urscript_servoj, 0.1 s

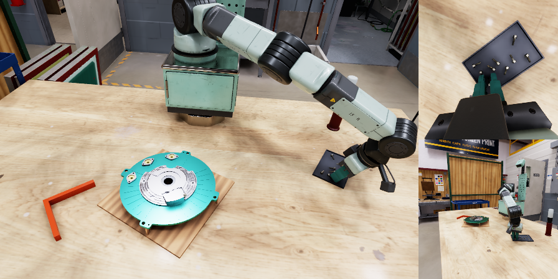R joints -41 91 47 39 -41 82 -147, 310 457 20, -31 -22 -92, -57 82 -1, 13. Camera 916 107 600, -78 -6 -62, -11 99 3
servoj([-0.7168, 1.5835, 0.8169, 0.6855, -0.7174, 1.4295, -2.5575])
rq_move(219)

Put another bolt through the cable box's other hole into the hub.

rq_move(255)
